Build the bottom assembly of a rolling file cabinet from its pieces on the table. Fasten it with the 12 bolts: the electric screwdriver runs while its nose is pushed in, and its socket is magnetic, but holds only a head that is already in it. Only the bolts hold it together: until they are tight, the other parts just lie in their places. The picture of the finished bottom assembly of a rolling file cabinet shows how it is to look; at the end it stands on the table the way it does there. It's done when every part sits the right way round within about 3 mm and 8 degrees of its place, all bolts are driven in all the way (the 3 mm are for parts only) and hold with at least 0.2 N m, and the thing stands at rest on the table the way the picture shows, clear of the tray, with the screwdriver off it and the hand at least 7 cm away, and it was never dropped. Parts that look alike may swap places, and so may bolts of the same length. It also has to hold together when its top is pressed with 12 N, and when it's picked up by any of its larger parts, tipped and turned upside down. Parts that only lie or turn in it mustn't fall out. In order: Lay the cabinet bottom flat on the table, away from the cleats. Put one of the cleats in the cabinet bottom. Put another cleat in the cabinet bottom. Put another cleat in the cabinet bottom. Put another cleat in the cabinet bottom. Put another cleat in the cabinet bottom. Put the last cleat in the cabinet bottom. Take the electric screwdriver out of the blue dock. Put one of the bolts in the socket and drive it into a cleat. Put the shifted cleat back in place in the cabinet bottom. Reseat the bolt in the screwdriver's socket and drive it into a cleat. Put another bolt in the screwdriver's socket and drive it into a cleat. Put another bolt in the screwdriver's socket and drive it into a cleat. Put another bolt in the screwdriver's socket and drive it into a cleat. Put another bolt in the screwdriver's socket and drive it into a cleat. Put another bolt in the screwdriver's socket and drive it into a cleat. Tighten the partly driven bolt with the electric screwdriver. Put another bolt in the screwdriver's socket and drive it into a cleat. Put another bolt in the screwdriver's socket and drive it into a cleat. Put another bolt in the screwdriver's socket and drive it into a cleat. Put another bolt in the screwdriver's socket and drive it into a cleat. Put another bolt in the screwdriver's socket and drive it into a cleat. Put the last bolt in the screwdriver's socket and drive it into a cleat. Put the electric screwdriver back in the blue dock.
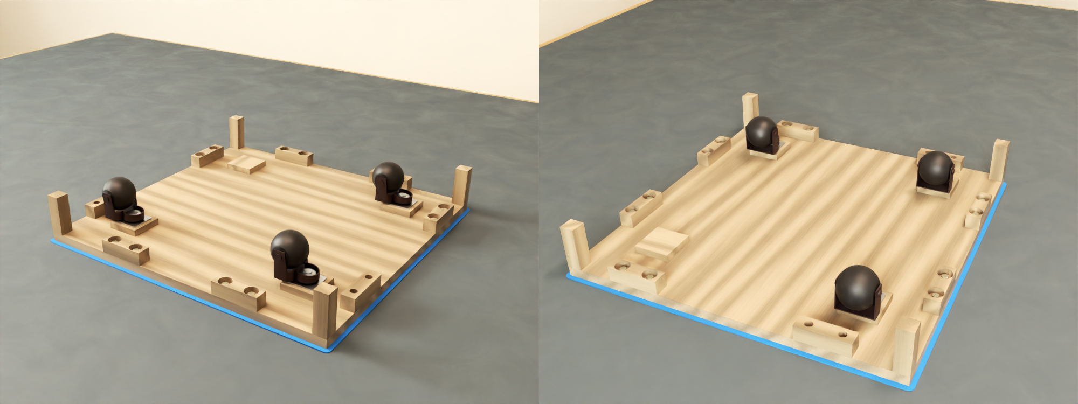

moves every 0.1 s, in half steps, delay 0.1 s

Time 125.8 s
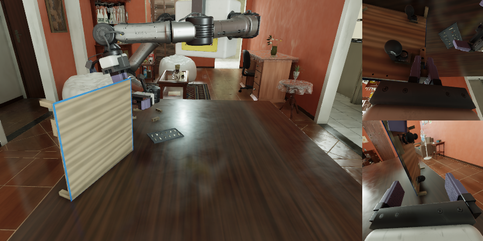C523 R450575475461499408408499539094e418565581 L451551444527596491537498593013e519502466

R529540428505500504460
R532544426505500504460
R527542433506500502463
R515534444
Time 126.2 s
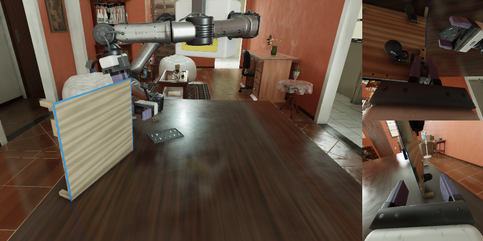C523 R456583461461501408408496539068e427569569 L451551444527596491537498593013e519502466

R499524455502500501500
R490518463
R486512472
R493504485
